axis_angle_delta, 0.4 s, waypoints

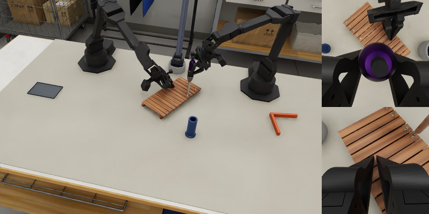R 204 8 35, -32 55 -77, 86 50 0, 4. L 246 95 172, 12 -44 -89, -97 -25 -1, 29. Camera 1261 138 887, -72 -12 -69, -21 98 4

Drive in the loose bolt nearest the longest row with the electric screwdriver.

right position: 0.0 0.0 0.0; rotation: 0.48 0.03 -0.88 0.1
left position: 0.0 0.1 -0.8; rotation: 0.56 0.51 0.66 0.5; gripper: 2.5
